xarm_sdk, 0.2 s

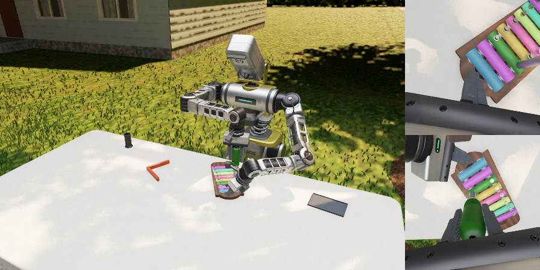R 392 92 156, 0 0 -100, 29 -96 0, 36. L 483 114 29, -12 -52 -85, -97 23 0, 0. Base. Camera 1456 612 835, -75 -50 -43, -54 84 -2
right.set_servo_cartesian([391.6, 92.1, 156.4, 179.8, 0.3, 16.9])
right.set_gripper_position(279)
left.set_servo_cartesian([483.4, 114.5, 29.5, -179.7, -32.2, -103.5])
left.set_gripper_position(0)
base.move(0.0, 0.0, 0.0)

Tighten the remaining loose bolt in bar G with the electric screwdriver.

right.set_servo_cartesian([391.7, 93.1, 153.4, 180.0, 0.4, 16.9])
right.set_gripper_position(202)
left.set_servo_cartesian([483.1, 114.7, 25.5, -180.0, -32.1, -103.4])
